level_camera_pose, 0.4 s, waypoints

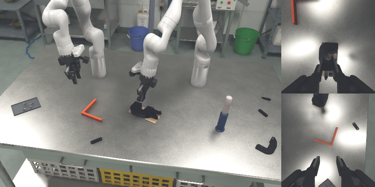R -322 738 1020, 14 99 -3, -16 -1 -99, 43. L 12 842 1011, -17 98 3, 47 6 88, 28. Camera 978, 0 64 77, 100 0 0
R419685505514599497484499401043 L503711503483598503547506588028

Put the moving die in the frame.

R418687505500600499484499401043 L506720504500600500551500586000
